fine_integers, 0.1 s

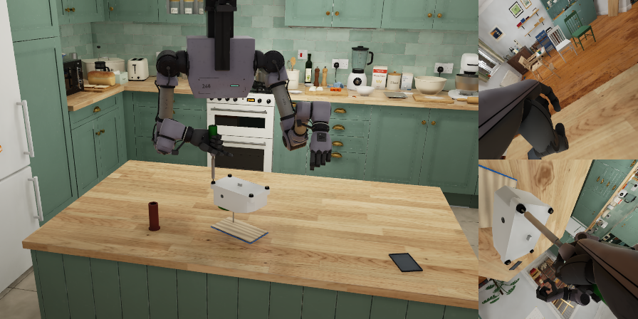R 367 -23 348, 70 70 -14, -70 63 -34, 0, tips 33 78 94, 26 110 121, 5 38 66, -11 32 64, -25 28 65. L 501 300 314, 0 0 -100, -96 26 0, 11, tips 16 -28 108, 23 -65 110, 5 -43 74, -11 -40 66, -27 -38 59. Base. Camera 2016 -204 901, -93 14 -33, 14 99 1
36705,-2329,34792,-9232,14581,3230,0,3253,7818,9445,2645,10999,12090,500,3766,6638,-1064,3214,6357,-2481,2753,6528,50068,29974,31359,-19048,24975,-76,1133,1589,-2787,10801,2252,-6510,11010,500,-4330,7376,-1131,-4008,6595,-2705,-3759,5915,0,0,0

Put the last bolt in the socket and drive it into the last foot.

36704,-2358,34674,-9249,14629,3222,0,3256,7801,9371,2652,10974,12098,600,4455,5926,-1064,4214,5357,-2581,3853,4528,50085,29982,31371,-19047,24974,-76,1162,1584,-2794,10800,2247,-6452,11009,500,-4360,7379,-1132,-4001,6594,-2722,-3763,5860,-1,1,0
